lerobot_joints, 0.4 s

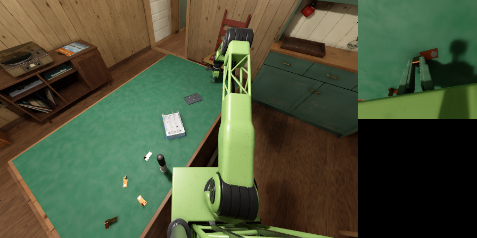R joints 9 65 67 1 47 -94, 1064 -152 9, 0 0 -100, 100 -9 0, 13. Torso joints 663. Base. Head 0 54. Camera 13 195 815, 59 0 -81, 0 -100 0
{"j1.pos": 8.6, "j2.pos": 65.4, "j3.pos": 67.4, "j4.pos": 0.7, "j5.pos": 47.3, "j6.pos": -93.6, "grip.pos": 12, "t1.pos": 663.4, "forward.pos": 0.0, "left.pos": 0.0, "turn_left.pos": 0.0, "pan.pos": -0.1, "tilt.pos": 54.1}

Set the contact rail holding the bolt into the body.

{"j1.pos": 8.6, "j2.pos": 64.9, "j3.pos": 67.4, "j4.pos": 0.7, "j5.pos": 47.8, "j6.pos": -93.6, "grip.pos": 0, "t1.pos": 663.5, "forward.pos": 0.1, "left.pos": -0.1, "turn_left.pos": 0.0, "pan.pos": 0.0, "tilt.pos": 54.1}
